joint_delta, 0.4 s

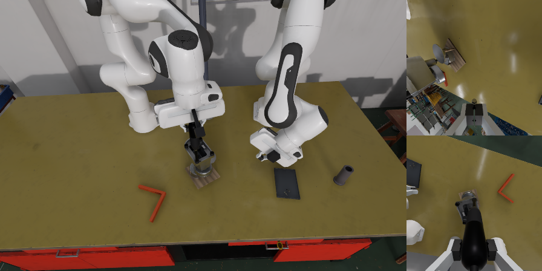R joints 2 -8 33 118 5 69 18, 480 -48 389, 0 0 -100, 25 -97 0, 33. L joints -12 -2 25 153 66 42 -57, 442 210 156, -1 -61 -79, 23 77 -60, 2. Camera 969 -6 884, -67 -2 -74, 2 100 -4

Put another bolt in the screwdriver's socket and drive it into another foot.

R500500500506501492500468 L498497490501572572693499
